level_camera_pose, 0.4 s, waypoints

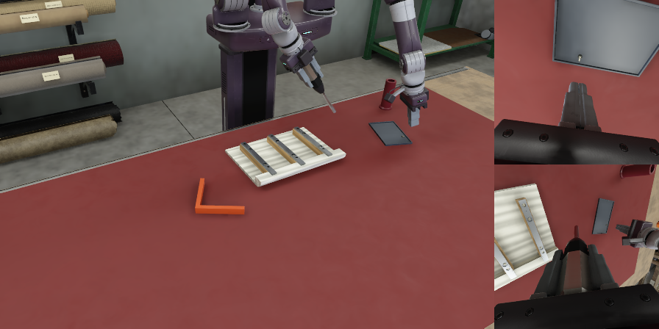R 207 544 1221, 55 82 15, 71 -56 43, 33. L 571 721 1274, 26 97 5, -16 0 99, 0. Base. Camera 1543, 1 58 81, 100 -1 0
R552636555555582515571444543033 L643680569526597505484500599000 B500500500

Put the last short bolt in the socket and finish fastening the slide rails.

R555636556558580516569442543000 L643680569526597504484500599005
